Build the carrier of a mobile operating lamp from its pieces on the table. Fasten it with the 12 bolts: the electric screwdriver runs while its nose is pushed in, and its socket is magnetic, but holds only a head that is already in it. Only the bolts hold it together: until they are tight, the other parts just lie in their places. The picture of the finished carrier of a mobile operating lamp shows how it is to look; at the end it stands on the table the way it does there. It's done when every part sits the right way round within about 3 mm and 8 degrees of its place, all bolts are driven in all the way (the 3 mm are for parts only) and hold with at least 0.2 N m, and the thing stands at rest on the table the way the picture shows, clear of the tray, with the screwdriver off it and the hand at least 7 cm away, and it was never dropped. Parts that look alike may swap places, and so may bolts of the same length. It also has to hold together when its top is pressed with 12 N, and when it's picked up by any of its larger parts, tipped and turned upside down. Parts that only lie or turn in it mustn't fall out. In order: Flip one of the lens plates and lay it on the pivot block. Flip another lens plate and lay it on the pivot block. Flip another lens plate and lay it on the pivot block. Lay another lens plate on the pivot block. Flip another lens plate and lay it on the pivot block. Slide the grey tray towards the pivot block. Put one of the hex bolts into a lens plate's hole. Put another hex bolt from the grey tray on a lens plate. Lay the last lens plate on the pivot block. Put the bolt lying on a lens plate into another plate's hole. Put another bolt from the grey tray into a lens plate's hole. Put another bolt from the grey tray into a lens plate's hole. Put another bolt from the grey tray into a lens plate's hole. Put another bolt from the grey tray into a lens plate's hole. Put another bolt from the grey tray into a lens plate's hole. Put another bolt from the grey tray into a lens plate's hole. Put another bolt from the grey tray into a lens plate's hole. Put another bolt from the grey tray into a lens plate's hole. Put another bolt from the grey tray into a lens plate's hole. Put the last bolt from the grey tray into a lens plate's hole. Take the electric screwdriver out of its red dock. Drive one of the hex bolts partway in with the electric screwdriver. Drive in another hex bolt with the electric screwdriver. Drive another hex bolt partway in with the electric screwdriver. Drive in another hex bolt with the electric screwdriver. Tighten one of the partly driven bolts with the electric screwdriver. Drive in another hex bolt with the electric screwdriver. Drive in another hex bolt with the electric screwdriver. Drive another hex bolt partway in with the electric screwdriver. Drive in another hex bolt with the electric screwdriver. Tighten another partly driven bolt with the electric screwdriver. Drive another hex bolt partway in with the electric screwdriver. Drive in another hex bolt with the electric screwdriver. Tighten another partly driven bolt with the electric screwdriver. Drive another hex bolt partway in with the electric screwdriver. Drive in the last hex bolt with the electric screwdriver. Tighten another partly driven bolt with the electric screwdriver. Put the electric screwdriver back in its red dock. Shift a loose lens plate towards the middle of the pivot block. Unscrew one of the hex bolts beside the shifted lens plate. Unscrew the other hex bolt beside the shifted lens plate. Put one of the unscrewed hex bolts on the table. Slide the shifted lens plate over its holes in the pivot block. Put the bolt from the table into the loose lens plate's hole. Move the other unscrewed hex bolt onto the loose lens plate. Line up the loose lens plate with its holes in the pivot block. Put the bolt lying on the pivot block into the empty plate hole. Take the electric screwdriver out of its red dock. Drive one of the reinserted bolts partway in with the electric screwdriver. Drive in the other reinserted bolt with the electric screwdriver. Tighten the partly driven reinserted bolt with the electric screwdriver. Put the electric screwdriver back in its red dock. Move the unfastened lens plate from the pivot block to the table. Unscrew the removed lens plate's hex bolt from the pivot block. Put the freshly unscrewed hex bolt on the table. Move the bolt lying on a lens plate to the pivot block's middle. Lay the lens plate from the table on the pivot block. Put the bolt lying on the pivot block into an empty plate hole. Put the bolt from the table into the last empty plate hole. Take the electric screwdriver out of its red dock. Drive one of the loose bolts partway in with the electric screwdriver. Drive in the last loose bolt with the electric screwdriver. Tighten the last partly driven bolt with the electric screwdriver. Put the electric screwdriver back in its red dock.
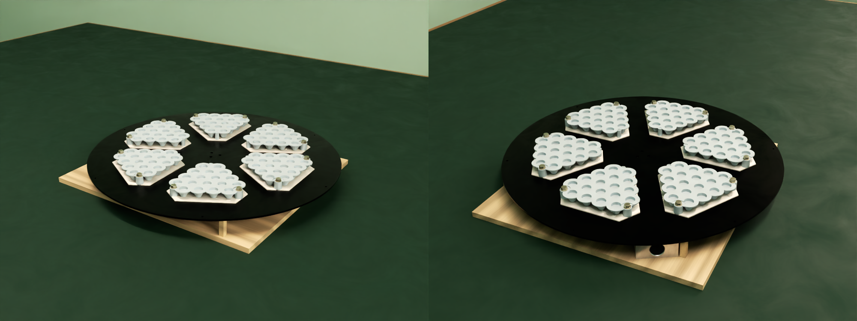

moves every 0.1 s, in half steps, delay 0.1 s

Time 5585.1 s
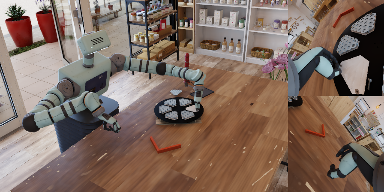C529 R444717553502600500589498454018t514518591i514560592m505536562e353688541 L566743633501600503511497599000t515466591i516453592m506464562e517703706

Lt500497497i500504498m500500498
Lm500500497
Li500504499
L497498503m500500497
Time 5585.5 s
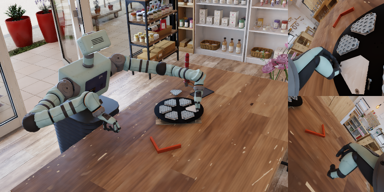C529 R444717553502600500589498454018t514518591i514560592m505536562e353688541 L566743633501600503511497599000t515465589i516455591m506464559e517703706

Li500503499m500500497
hold
L499498501500494500500m500500497
L499498501500482500500
